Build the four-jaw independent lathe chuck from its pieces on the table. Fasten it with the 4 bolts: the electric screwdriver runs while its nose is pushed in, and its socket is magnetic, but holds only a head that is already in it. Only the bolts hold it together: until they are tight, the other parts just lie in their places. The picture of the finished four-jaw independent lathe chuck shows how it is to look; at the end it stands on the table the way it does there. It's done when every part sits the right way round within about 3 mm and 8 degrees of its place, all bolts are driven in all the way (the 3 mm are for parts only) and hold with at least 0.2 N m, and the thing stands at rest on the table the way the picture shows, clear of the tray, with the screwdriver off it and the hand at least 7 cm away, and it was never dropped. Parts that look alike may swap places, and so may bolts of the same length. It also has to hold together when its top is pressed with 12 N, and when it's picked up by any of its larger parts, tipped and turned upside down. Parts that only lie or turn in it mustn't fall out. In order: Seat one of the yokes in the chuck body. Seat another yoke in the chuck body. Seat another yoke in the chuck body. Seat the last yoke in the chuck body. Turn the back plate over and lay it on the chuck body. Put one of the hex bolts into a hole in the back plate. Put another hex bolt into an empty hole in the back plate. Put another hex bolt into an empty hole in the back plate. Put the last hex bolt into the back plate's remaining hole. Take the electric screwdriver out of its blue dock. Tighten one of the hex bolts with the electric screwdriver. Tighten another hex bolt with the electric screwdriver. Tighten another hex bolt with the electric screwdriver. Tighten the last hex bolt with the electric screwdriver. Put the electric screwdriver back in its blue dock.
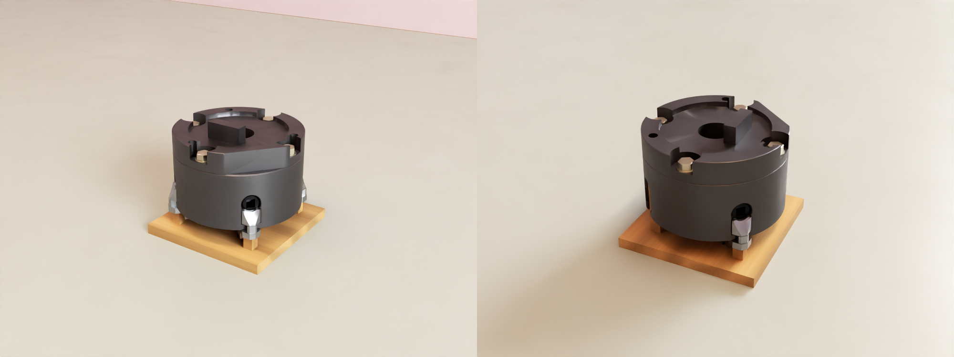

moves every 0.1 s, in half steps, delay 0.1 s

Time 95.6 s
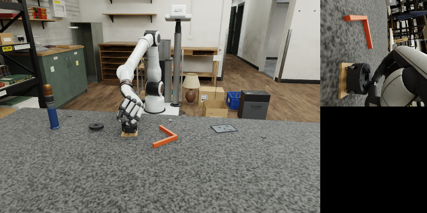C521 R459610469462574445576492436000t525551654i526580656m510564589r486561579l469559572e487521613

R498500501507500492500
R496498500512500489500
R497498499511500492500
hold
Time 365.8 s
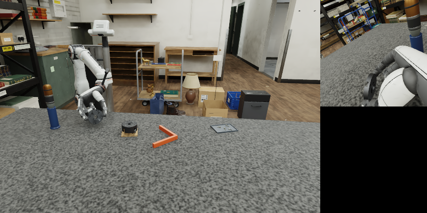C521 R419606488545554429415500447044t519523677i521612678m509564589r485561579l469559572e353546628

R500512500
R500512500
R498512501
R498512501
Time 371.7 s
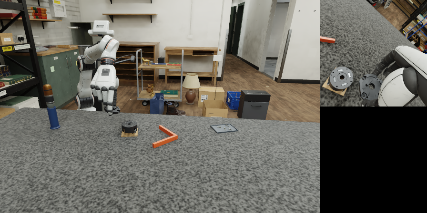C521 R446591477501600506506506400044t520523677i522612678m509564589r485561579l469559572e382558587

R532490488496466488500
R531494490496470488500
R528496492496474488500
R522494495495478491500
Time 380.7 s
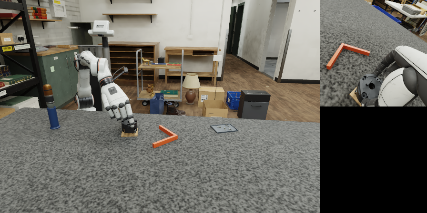C521 R463608476525596510542499409043t520524677i521613678m509564589r485561579l469559572e377556588

Rt500499500i500501500
Rt500499500i500501500
R498498501t500498500i500501500
Rt500498500i500502500
Rt500497500i500502500
hold
R499496503t500494500i500503500m500499505r500499502l500499502
Rt501495500i500502500m500498510r501497509l501497507
Rt501497500i500501500m500497511r500498506l501498505
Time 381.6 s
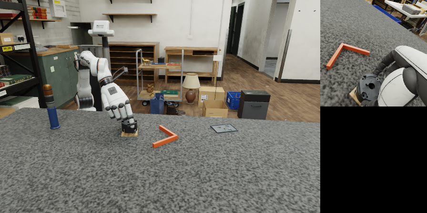C521 R463608476525596510541499409050t520518677i521616678m509563592r485561580l469559573e377556588

Rm500500509r500499508l501497508
Rt500497500i500503500m500500506r500499507l500499507
Rt500494500i500505500m500501504l500499506
Rr500499504
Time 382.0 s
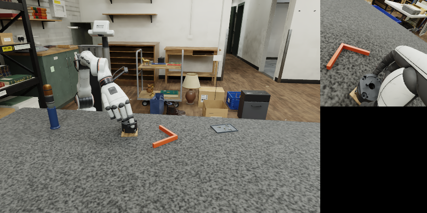C521 R463608476525596510542499409052t521516677i521617678m509562603r485558590l470555582e377556588

hold
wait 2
Ri500501500m500500501
R498494501
R498490501t500498500i500502500
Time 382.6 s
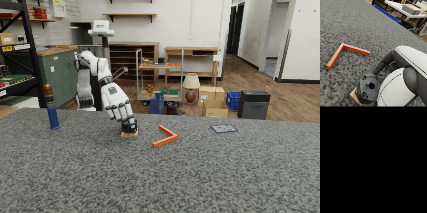C521 R463608476525596510542499409060t521511677i521622678m509562605r485557593l470555584e377556588

R498484501
R497480504497500504500t500498500i500502500
R499480503497500511500
R501480502493500517500
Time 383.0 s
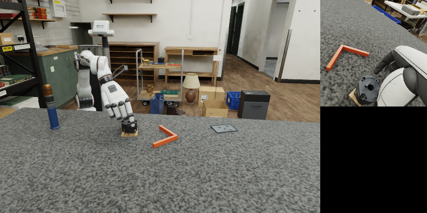C521 R463605476523597509542499409063t521509677i521624678m509562606r485557593l470555584e378556588

R502484504490500524500
R505484504487500527500
R505488504487500532500
R503490505487500534500
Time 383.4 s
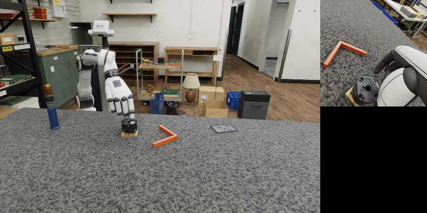C521 R463602476506600502541499409063t521509677i521624678m509562606r485557593l470555584e383558587

R505490504484500534500
R504490503484498534500
R504492503487498534500
R502494504487500534500
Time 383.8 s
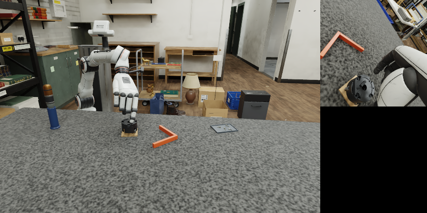C521 R462600476482598490542499409063t521509677i521624678m509562606r485557593l470555584e390561587

R502494504487500534500
R502492504487500534500
R502494504487500534500
R502494504486500533500
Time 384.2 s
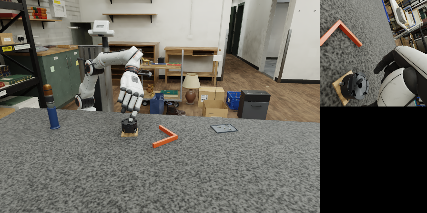C521 R462598476459589481542500409063t521509677i521624678m509562606r485557593l470555584e398566586

R502494504488500529500
R502496504491500525500
R501498502494500519500
R498498501495500512500
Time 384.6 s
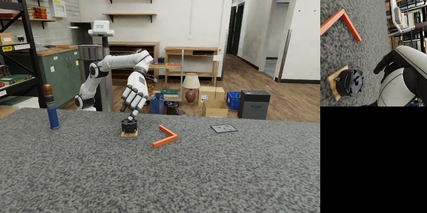C521 R462597476442577474542500409063t521509677i521624678m509562606r485557593l470555584e404569586

hold
R499498503
hold
hold
